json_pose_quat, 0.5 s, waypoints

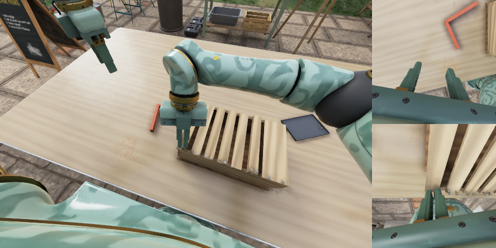R 353 83 103, -39 -9 -91, 30 -95 -3, 6. L 452 331 245, -1 0 -100, -50 -86 1, 49. Base. Head 18 57. Camera 195 22 461, 52 17 -84, 31 -95 0
{"right": {"position": [0.353, 0.083, 0.103], "rotation": [0.015, 0.966, 0.152, -0.206], "gripper": 0.006}, "left": {"position": [0.452, 0.331, 0.245], "rotation": [0.003, 0.966, -0.260, -0.003], "gripper": 0.049}, "base": [0.000, 0.000, 0.000], "head": [0.313, 0.993]}

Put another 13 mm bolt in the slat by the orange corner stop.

{"right": {"position": [0.354, 0.081, 0.099], "gripper": 0.003}, "left": {"position": [0.451, 0.330, 0.246]}, "base": [0.000, 0.001, 0.000]}
